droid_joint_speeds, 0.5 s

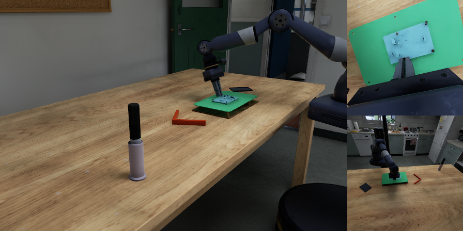R joints -40 69 37 8 94 -158, 477 392 54, -34 -11 -93, -30 95 0, 6. Torso joints 430. Base. Camera -524 1346 417, 78 -54 -33, -57 -82 -1

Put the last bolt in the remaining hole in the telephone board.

[0.00, 0.00, 0.00, 0.00, 0.00, 0.00, 0.81, 0.000, 0.000, 0.000, 0.000]
